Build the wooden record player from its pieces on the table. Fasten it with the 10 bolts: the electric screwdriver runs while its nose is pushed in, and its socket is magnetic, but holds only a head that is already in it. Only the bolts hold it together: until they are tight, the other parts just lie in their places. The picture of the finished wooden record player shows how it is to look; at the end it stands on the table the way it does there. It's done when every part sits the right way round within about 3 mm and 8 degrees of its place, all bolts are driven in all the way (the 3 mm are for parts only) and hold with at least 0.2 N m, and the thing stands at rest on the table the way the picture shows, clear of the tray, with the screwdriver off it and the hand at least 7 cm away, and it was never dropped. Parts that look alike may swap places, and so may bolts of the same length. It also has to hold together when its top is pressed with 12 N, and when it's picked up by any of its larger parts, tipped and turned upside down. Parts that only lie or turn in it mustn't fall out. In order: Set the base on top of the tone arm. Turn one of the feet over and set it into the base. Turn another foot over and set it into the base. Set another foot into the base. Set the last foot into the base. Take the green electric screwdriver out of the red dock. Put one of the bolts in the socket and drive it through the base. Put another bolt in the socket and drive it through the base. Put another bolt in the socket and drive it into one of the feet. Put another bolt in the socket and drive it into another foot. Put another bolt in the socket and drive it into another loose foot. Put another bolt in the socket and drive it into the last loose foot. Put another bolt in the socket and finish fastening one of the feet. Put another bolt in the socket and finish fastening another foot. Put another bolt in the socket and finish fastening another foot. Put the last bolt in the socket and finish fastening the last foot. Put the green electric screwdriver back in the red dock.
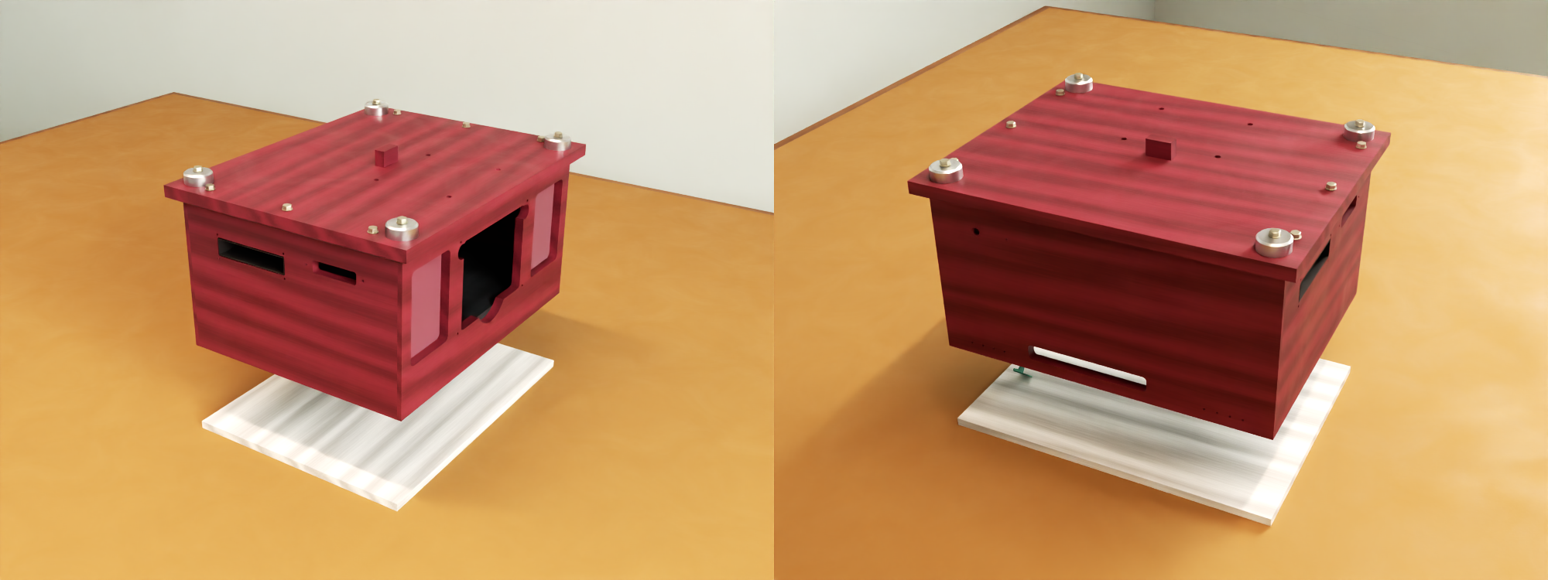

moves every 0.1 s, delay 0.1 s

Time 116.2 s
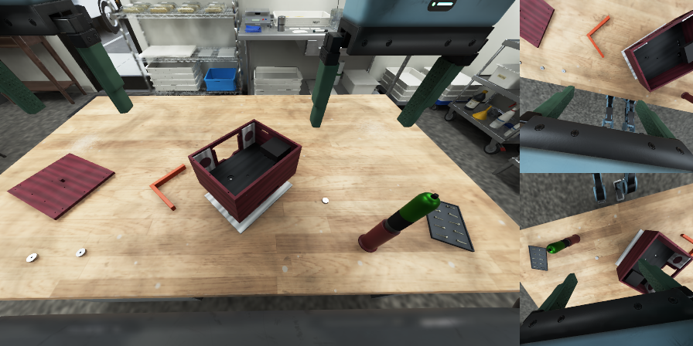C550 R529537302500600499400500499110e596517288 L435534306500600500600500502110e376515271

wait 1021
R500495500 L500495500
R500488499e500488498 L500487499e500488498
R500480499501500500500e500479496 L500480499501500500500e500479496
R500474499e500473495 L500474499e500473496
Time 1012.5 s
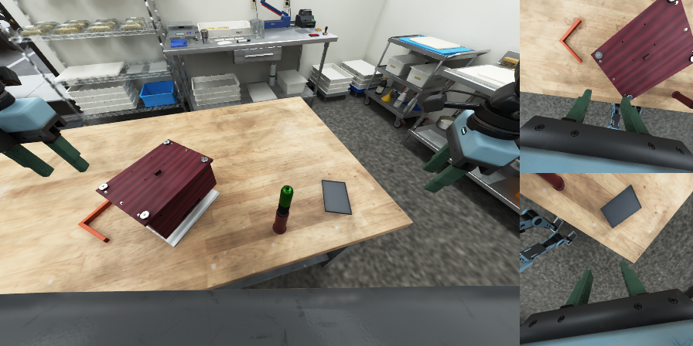C550 R586577309499600500549500587051e635548256 L401567307500600500598500519053e355544253

hold
hold
hold
hold
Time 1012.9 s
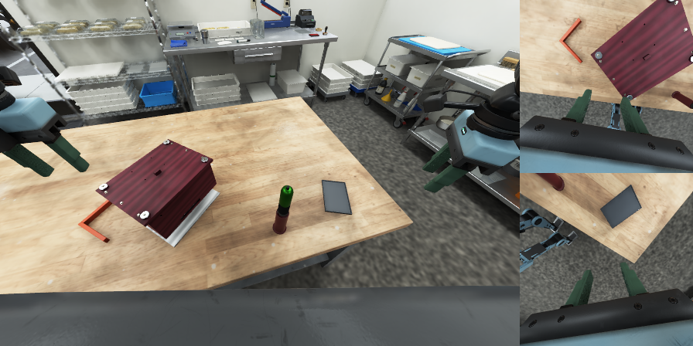C550 R586577309499600500549500587051e635548256 L401567307500600500598500519053e355544253

done
